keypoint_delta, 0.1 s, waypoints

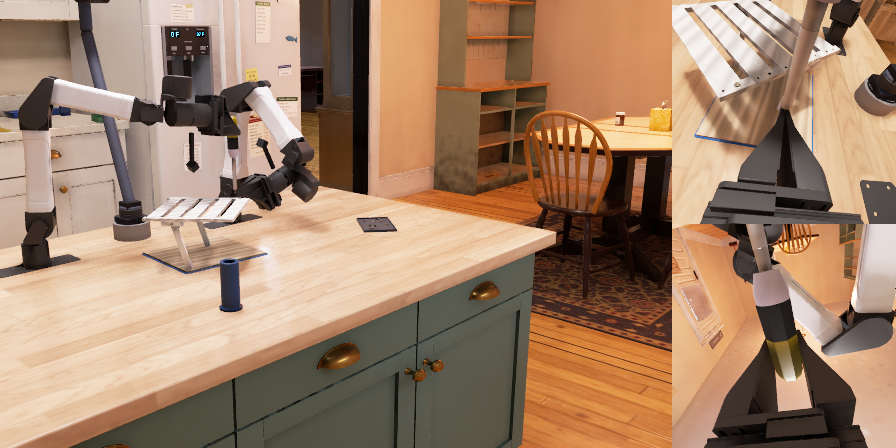R -269 250 1916, 68 9 73, -73 2 68, 27. L -261 408 1921, -65 37 -66, -70 4 71, 1. Camera 548, 0 25 97, 100 0 0

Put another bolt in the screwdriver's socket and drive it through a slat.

R501500499491501510505500496 L500499500492501508508500492
